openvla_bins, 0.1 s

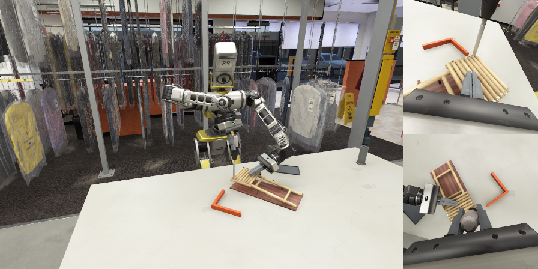R 158 55 1022, 27 96 2, -78 23 -58, 28. L 244 191 1098, -85 52 -4, -24 -31 92, 0. Base. Camera 630, -2 -94 -34

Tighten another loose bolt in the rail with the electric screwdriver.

128 129 127 128 128 128 1 128 128 128 128 128 128 11 128 128 128
